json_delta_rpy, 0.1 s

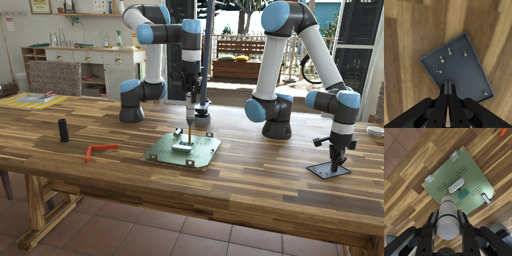R 431 48 1032, 2 -1 -100, -68 -73 -1, 35. L 420 637 794, 0 1 -100, -99 -13 -1, 0. Camera 1522 347 1338, -90 -24 -37, -26 96 1

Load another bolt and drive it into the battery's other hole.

{"right": {"grip": 0.27}, "left": {"position": {"x": -0.7, "y": -2.6, "z": 0.0}}}
